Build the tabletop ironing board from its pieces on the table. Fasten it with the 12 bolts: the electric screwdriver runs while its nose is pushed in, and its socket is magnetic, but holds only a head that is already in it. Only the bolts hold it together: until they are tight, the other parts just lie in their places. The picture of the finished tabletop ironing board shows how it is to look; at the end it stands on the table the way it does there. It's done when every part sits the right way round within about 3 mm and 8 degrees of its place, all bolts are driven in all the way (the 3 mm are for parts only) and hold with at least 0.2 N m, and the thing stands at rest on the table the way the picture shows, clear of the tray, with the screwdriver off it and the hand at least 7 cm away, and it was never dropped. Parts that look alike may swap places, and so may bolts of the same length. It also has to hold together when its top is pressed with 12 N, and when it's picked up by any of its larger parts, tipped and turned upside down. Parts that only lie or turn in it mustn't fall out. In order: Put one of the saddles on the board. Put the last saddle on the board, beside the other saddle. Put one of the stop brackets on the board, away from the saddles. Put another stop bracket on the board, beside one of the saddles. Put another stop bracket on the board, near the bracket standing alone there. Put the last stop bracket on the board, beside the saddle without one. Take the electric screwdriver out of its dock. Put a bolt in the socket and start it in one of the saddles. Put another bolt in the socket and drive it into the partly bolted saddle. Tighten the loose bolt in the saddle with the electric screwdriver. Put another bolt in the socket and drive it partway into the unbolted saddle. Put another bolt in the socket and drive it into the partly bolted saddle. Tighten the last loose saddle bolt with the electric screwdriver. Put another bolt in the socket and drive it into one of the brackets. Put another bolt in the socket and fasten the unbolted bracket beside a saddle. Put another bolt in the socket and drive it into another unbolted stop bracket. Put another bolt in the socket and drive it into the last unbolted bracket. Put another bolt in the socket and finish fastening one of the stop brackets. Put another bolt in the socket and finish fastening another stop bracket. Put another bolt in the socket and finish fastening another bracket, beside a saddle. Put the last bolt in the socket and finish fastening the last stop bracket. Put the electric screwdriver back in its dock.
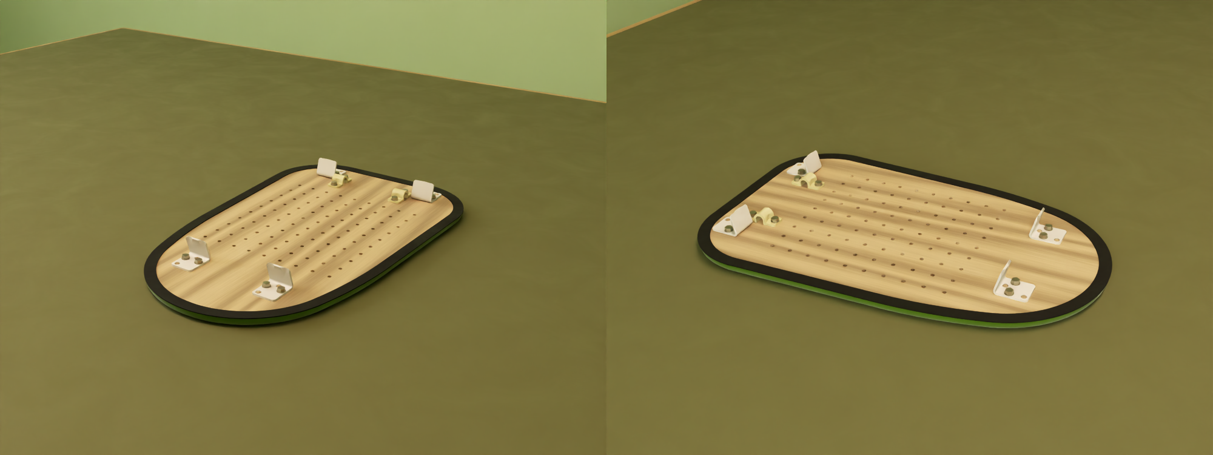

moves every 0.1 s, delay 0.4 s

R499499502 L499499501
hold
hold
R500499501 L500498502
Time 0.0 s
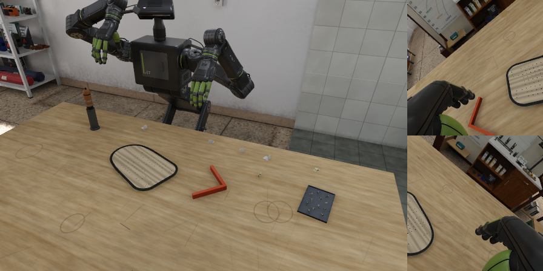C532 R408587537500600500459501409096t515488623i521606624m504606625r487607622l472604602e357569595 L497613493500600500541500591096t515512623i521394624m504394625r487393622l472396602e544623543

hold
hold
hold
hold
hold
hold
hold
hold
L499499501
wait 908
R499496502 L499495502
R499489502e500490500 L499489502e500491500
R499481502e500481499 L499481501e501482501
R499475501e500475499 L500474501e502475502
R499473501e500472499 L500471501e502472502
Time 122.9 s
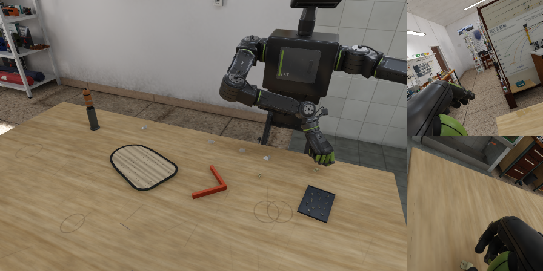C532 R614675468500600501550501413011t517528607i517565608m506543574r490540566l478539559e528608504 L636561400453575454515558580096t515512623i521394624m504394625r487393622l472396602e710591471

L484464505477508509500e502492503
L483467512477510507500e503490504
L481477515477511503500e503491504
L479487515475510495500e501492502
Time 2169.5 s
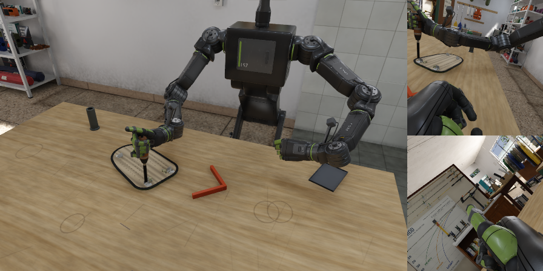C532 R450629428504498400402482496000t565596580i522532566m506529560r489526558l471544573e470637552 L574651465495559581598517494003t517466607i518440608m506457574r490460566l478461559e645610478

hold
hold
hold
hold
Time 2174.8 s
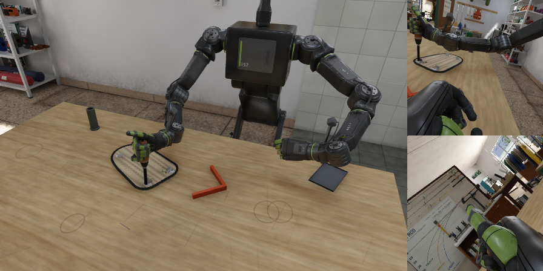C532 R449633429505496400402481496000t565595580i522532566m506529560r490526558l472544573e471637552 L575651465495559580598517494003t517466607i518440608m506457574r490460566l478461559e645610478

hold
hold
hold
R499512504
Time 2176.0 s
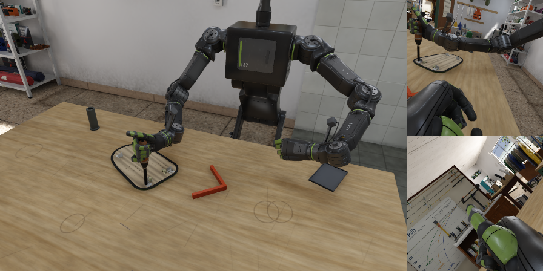C532 R449634429505496400402481496000t565595580i522532566m506529560r490526558l472544573e471637552 L575651465495559580598517494003t517466607i518440608m506457574r490460566l478461559e645610478

hold
hold
hold
hold
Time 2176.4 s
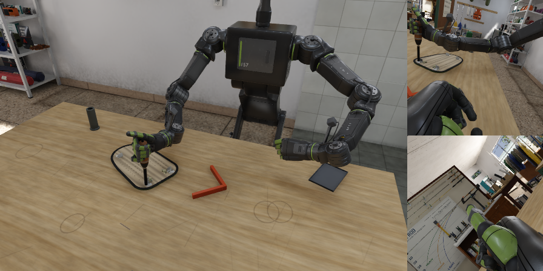C532 R449634429505496400402481496000t565595580i522532566m506529560r490526558l472544573e471637552 L575651465495559580598517494003t517466607i518440608m506457574r490460566l478461559e645610478

R499510503498500499500
hold
hold
R499508503498501499500
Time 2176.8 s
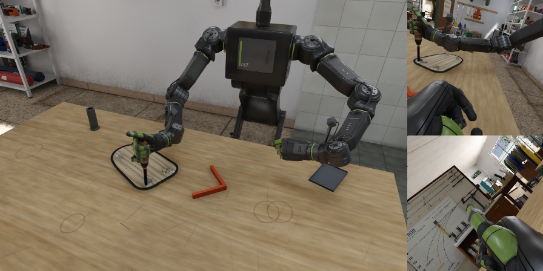C532 R449634429505496400402481496000t565595580i522532565m506529559r490526558l472544573e471637552 L575651465495559580598517494003t517466607i518440608m506457574r490460566l478461559e645610478

R499502501500501499500
R500498500501500499500
R500496500
R500497502499500500500
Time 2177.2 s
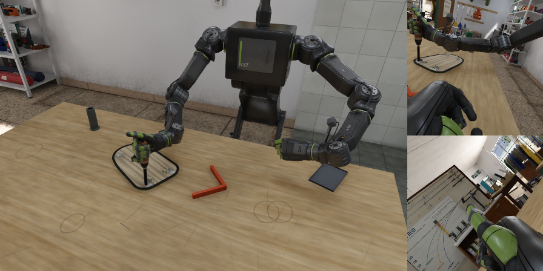C532 R449634429504497400402481496000t565595580i522532566m506529560r490526558l472544573e471637552 L575651465495559581598517494003t517466607i518440608m506457574r490460566l478461559e645610478

hold
R500502503498501500500
R499511506495500499500
R499517507494500499500
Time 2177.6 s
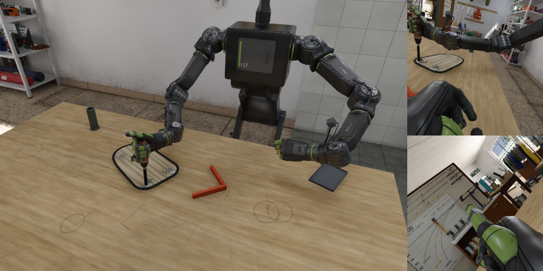C532 R449633428505499400402481496000t565595580i522532565m506529560r490526558l471544573e471637552 L575651465495559581598517494003t517466607i518440608m506457574r490460566l478461559e645610478

R499514504497500499500
R498513502
R497511501499500498500
R498509500499500498500
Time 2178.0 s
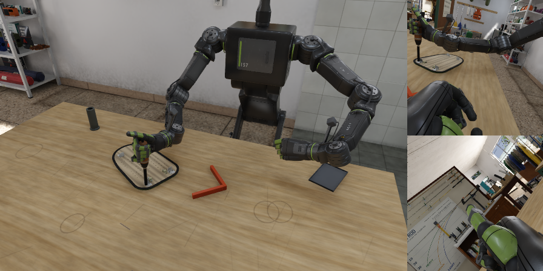C532 R449633430504494400402480497000t565595580i522532565m506529559r490526558l472543573e471638552 L575651465495559580598518494003t517466607i518440608m506457574r490460566l478461559e645610478

R499504500500501499500
R500500500501501499500
R501496500
R501496501499500500500
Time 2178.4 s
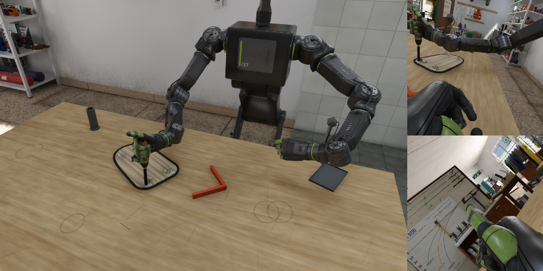C532 R449634429505497400402481496000t565595580i522532566m506529560r490526558l472544573e471638552 L575651465495559581598517494003t517466607i518440608m506457574r490460566l478461559e645610478

hold
R501498502
hold
hold
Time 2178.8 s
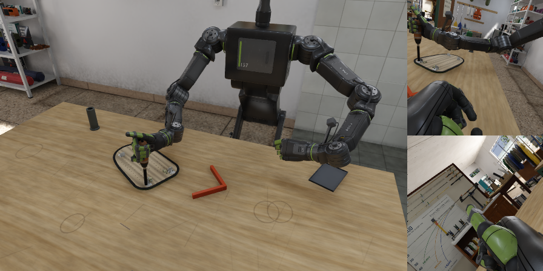C532 R449633428504499400402481496000t565595580i522532566m506529560r490526558l471544573e471638551 L575651465495559581598517494003t517466607i518440608m506457574r490460566l478461559e645610478

hold
hold
hold
hold
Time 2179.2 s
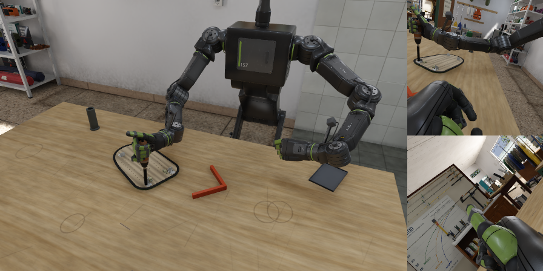C532 R450633428504498400402481496000t565595580i522532566m506529560r490526558l471544573e471638552 L575651465495559581598517494003t517466607i518440608m506457574r490460566l478461559e645610478

hold
hold
hold
hold
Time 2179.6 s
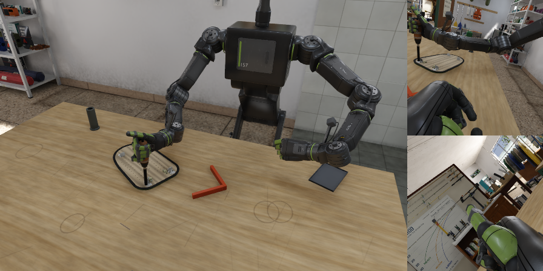C532 R450633428504498400402481496000t565595580i522532566m506529560r490526558l471544573e471638552 L575651465495559581598517494003t517466607i518440608m506457574r490460566l478461559e645610479

hold
hold
hold
hold
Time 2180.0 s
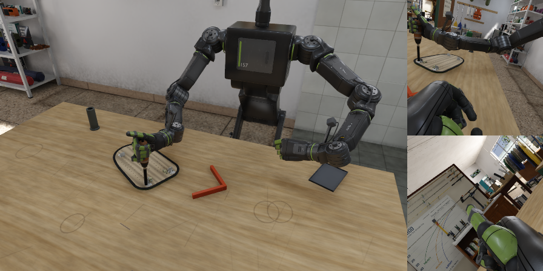C532 R450633428504498400402481496000t565595580i522532566m506529560r490526558l471544573e471638552 L575651465495559581598517494003t517466607i518440608m506457574r490460566l478461559e645610479

hold
hold
hold
hold
